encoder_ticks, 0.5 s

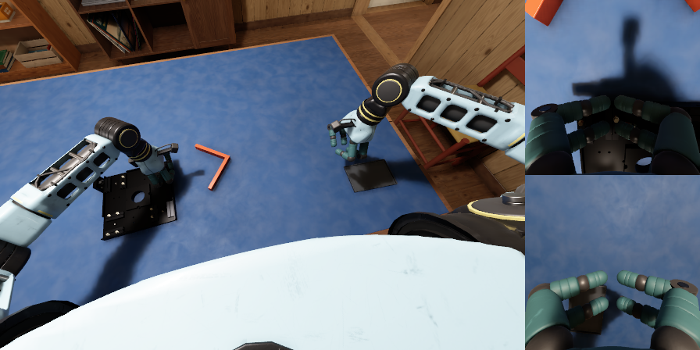R joints 30 79 -43 118 86 -77 27, 383 -305 868, -2 21 -98, 99 11 0, 10, tips 19 -13 109, 19 13 109, -19 13 109, -19 -13 109. L joints 41 45 -58 92 63 -80 42, 475 220 771, 1 -12 -99, -100 -7 0, 3, tips 19 9 109, 19 -10 109, -19 -11 110, -19 11 110. Torso joints 691. Base. Camera 114 -14 1370, 43 -10 -90, -22 -97 0
2387,2945,1558,3388,3026,1167,2360,10,19,-13,109,19,13,109,-19,13,109,-19,-13,109,2518,2565,1389,3092,2766,1134,2523,3,19,9,109,19,-10,109,-19,-11,110,-19,11,110,691,0,0,2048

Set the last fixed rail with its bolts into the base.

2386,2945,1558,3388,3026,1167,2360,10,19,-13,109,19,13,109,-19,13,109,-19,-12,109,2520,2566,1390,3095,2767,1131,2524,3,19,10,109,19,-10,109,-19,-9,109,-19,9,109,691,0,0,2048
